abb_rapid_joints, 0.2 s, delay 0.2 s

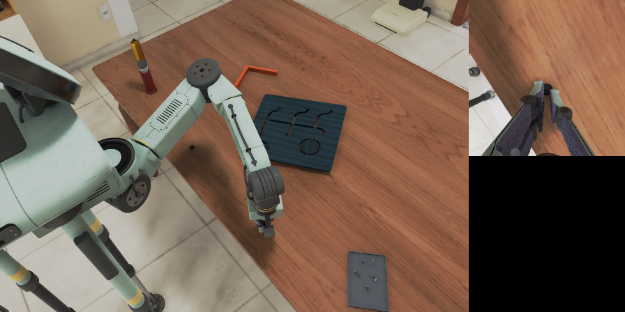R joints -21 104 89 130 -102 -93 -168, 499 -216 38, 6 18 -98, 86 -50 -4, 8. Torso joints 576. Base. Camera 178 -699 1014, 31 57 -76, 80 -58 -11
MoveAbsJ [-20.7,104.2,88.8,129.7,-101.9,-92.6,-167.7], vmax, fine, tool0;
g_MoveTo 7.5;
Set_torso [576.1];
Set_base [0.0,0.0,0.0];

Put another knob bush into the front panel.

MoveAbsJ [-33.0,91.0,83.9,119.7,-113.6,-90.6,-148.4], vmax, fine, tool0;
g_MoveTo 0.0;
Set_base [0.0,0.1,0.0];
